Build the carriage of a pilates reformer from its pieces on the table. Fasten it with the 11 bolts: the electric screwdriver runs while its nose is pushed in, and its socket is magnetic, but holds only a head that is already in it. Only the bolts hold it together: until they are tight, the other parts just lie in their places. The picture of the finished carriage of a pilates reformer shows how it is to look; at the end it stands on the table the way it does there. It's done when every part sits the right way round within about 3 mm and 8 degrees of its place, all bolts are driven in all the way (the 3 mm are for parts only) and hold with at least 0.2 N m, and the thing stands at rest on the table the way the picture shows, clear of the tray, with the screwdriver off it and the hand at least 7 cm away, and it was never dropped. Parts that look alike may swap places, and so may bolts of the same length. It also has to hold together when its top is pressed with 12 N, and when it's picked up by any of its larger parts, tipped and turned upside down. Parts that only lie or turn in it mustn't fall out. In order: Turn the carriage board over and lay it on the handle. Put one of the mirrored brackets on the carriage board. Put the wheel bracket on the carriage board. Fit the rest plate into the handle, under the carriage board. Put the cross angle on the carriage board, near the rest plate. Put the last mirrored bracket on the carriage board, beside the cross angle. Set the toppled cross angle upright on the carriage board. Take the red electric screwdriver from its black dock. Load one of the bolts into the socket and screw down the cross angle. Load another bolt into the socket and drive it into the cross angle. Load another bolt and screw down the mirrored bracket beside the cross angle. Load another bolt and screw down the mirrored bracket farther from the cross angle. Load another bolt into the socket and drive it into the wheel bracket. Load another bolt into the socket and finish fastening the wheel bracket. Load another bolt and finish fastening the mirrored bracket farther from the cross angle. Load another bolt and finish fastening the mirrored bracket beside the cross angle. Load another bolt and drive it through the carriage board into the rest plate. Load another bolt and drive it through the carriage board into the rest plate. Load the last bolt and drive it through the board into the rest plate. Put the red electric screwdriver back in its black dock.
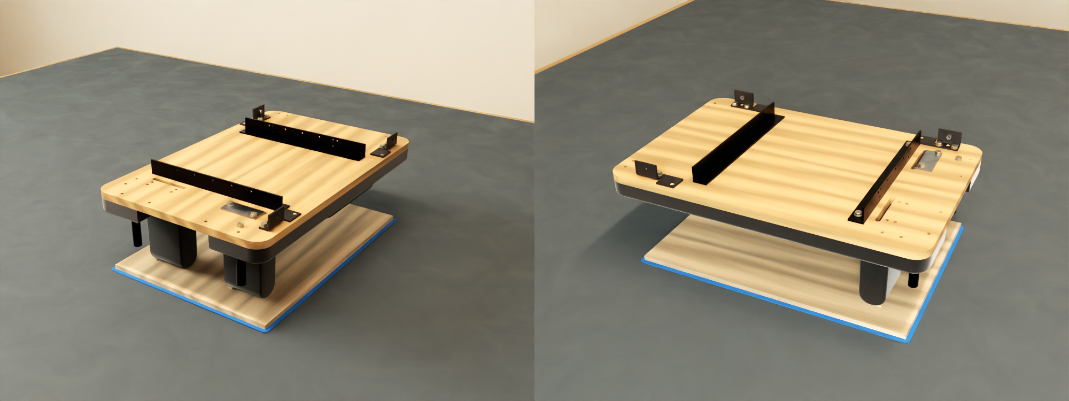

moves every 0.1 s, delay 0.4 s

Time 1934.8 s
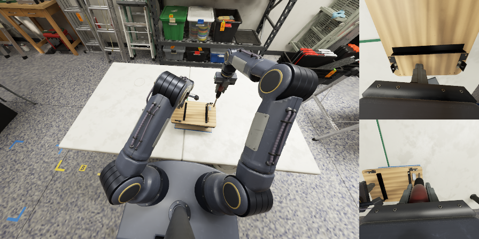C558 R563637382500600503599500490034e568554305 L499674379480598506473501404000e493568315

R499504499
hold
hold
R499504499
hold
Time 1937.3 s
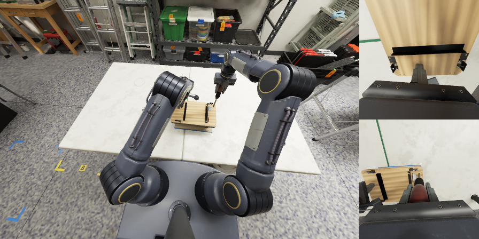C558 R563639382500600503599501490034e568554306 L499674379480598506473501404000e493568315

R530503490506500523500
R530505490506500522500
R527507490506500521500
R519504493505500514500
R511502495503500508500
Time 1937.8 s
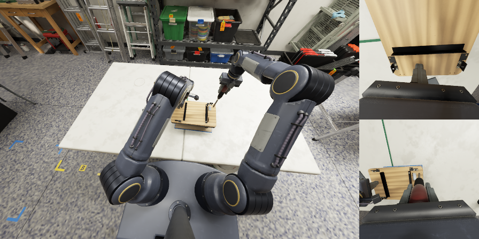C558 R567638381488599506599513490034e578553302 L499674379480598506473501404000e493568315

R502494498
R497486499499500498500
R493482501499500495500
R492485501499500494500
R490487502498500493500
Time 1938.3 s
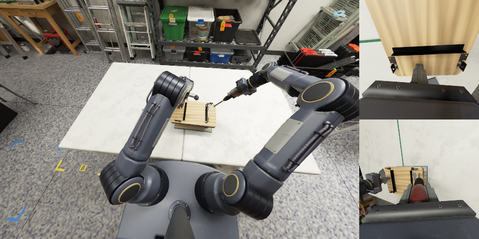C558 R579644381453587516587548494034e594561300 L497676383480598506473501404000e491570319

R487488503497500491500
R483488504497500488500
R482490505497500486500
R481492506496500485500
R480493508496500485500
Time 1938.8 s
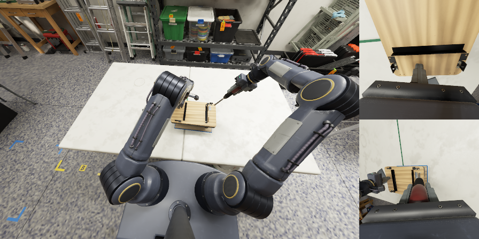C558 R579636377459590515590542493034e591555295 L498674379480598506473501404000e493568315

R480494508496500486500
R482495506497500488500
R486498504498500490500
R491501502498500494500
R495501501499500497500
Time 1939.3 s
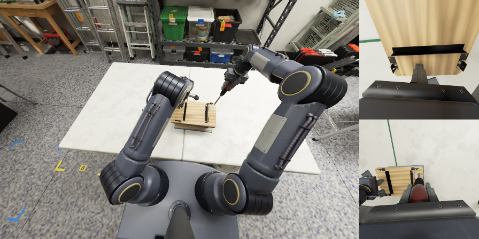C558 R569631381484598508598516491034e577552300 L499674379480598506473500404000e493568315

hold
hold
hold
hold
hold
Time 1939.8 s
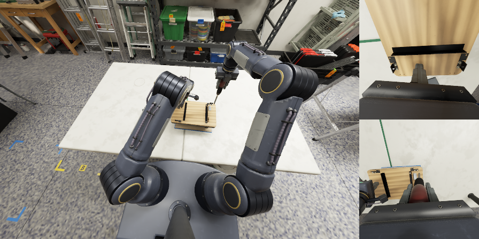C558 R563631384499600503600501490034e568554305 L499674379480598506473501404000e493568315

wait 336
R504494497 L499495498
R512486493 L498489498
R520483485 L495481498
R526485478 L490475497
R532491473 L481472495
R538496469 L471470493
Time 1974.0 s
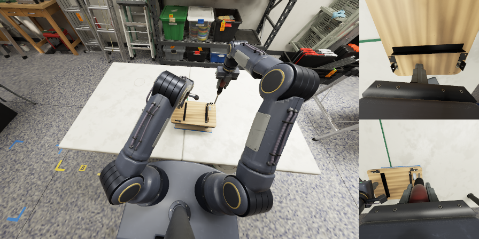C558 R564630383499600503600501490034e568553305 L498673378480598506473500404000e493568315

R541500467 L466469493
R542501467 L464468493
R541501466 L462468494
R540499464 L462469494
R538498465 L467474495
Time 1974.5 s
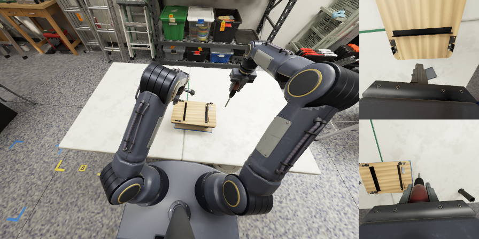C558 R581625371499600504600501490034e576546294 L489659376480598506473501404000e487558310

R540498467 L472478497
R539498470 L483487498
R539499470 L492494499
R538500469 L498499499500500501500
R536499468
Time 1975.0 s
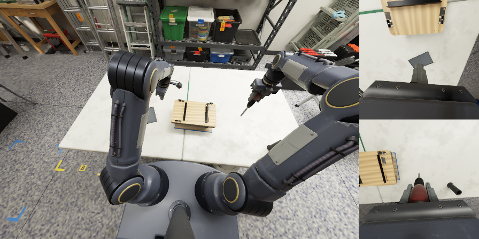C558 R603626353499600504600501490034e585541280 L471644374481598506473501404000e474546304

R537499467500501499500
R538501466
R538501467
R539500466
R538499466
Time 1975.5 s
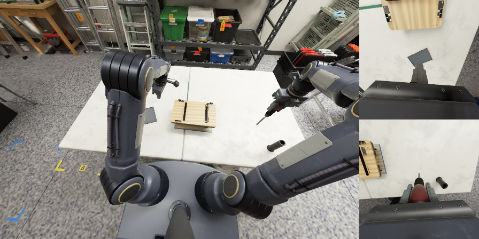C558 R623629341500600504600501490034e588542275 L466644378480598506473500404000e470547307

R537499466
R532499470
R528498474
R518498483
hold
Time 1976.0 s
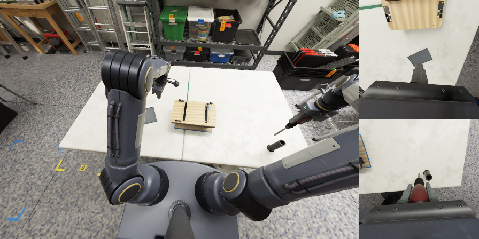C558 R642630326500600504599500490034e592542269 L466644378480598506473500404000e470547307

R500498498
hold
hold
L499499499
hold
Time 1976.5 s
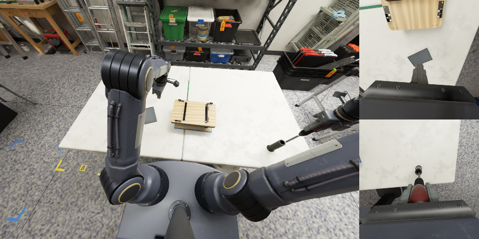C558 R654630315501600504599500490034e595544268 L466644378480598506473500404000e470547307

R498498499
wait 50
R499501500
R498508501
R497516502501499500500
R497524502
R498531500
R498535499
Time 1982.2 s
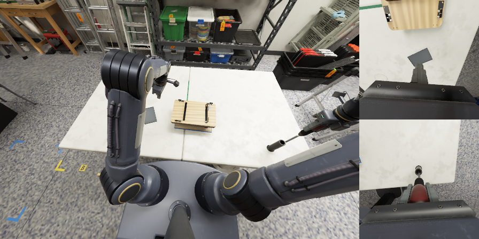C558 R654631315501600504599500490034e595544268 L466644378480598506473500404000e470547307

R498536499
R498534499
R499530499
R500523499
R499515499
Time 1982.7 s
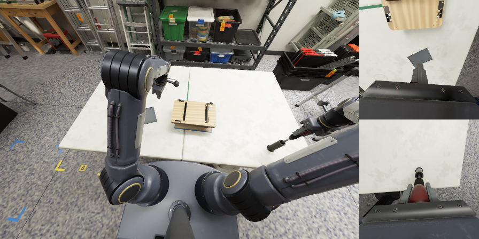C558 R653648316501600504600500491034e598547272 L466644378480598506473500404000e470547307

R499509499
R499505499
hold
R499499500
hold
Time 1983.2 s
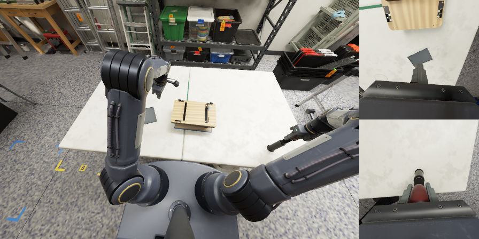C558 R653662316501600504600500490034e603553277 L466644378480598506473500404000e470547307

hold
R499499500501500499528
hold
hold
hold
hold
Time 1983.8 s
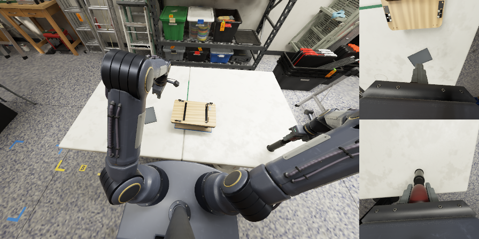C558 R654662316501600504600500490034e604554278 L466644378480598506473500404000e470547307

hold
hold
R498491499
R498481499
R498470499
R499464498
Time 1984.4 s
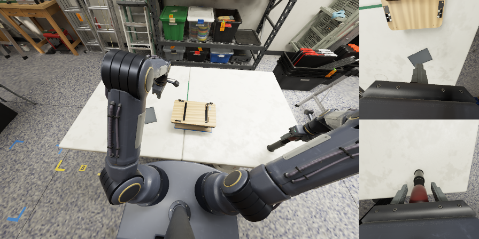C558 R654663316501600505600499490062e604554277 L466644378480598506473500404000e470547307

R499459499
R499460499
R499463500
R499470499
R499482499
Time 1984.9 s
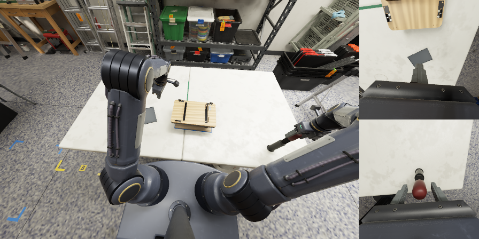C558 R653651316502600505600499491062e600549274 L466644378480598506473500404000e470547307

hold
hold
hold
hold
hold
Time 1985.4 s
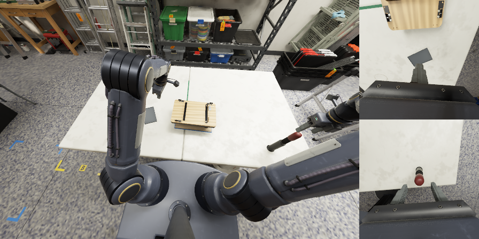C558 R653636316501600505600499491062e596544269 L466644378480598506473500404000e471547307

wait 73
L499499499500500500540
L499499499500500500540
L499499499500500500540
L499500499500500500540
L499500499500500500540
L499500499500500499540
L499499499500500499537
hold
hold
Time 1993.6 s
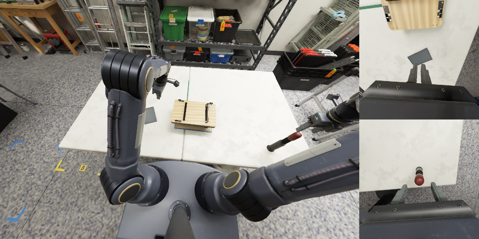C558 R653635316501600505600499491062e596544269 L466644378479598506473500404016e471547307

hold
hold
hold
hold
hold
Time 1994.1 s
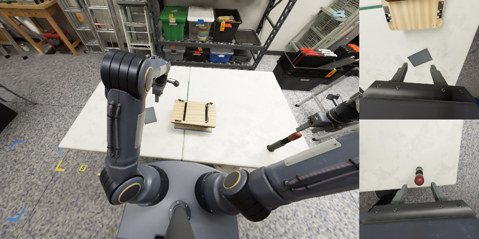C558 R653635316501600505600499491062e596544269 L466644378480598506473500404060e470547307

hold
hold
hold
hold
hold
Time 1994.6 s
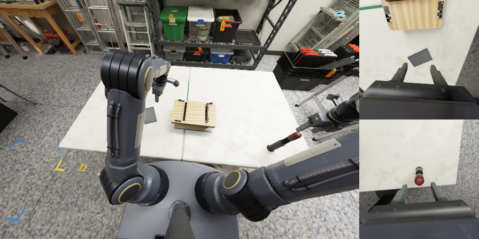C558 R653635316501600505600499491062e596544269 L466644378480598506473500404060e470547307

done
